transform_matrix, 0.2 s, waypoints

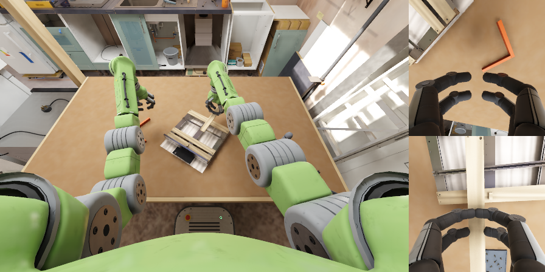R 668 -67 866, -10 -3 -99, 58 81 -8, 0, tips 18 -8 130, 18 3 130, -18 19 130, -18 -20 130. L 653 327 925, 12 2 -99, -28 96 -2, 17, tips 18 17 131, 18 -17 131, -18 -17 131, -18 17 131. Base. Head 0 58. Camera 105 1 1504, 53 0 -85, 0 -100 0
right matrix: -0.806 0.583 -0.101 0.668 0.588 0.808 -0.030 -0.067 0.065 -0.083 -0.994 0.866; gripper: 0.000; thumb: 0.018 -0.008 0.130; index: 0.018 0.003 0.130; middle: -0.018 0.019 0.130; ring: -0.018 -0.020 0.130
left matrix: -0.951 -0.284 0.120 0.653 -0.284 0.959 0.019 0.327 -0.120 -0.016 -0.993 0.925; gripper: 0.017; thumb: 0.018 0.017 0.131; index: 0.018 -0.017 0.131; middle: -0.018 -0.017 0.131; ring: -0.018 0.017 0.131
base: 0.000 0.000 0.000
head: 0.000 1.011

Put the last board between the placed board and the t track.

right matrix: -0.964 0.228 -0.136 0.642 0.235 0.971 -0.034 -0.036 0.124 -0.064 -0.990 0.861; thumb: 0.018 -0.002 0.126; index: 0.018 -0.006 0.124; middle: -0.018 0.011 0.126; ring: -0.018 -0.012 0.126
left matrix: -0.951 -0.284 0.120 0.653 -0.284 0.959 0.020 0.326 -0.121 -0.015 -0.993 0.925; gripper: 0.018
base: 0.000 0.000 0.001
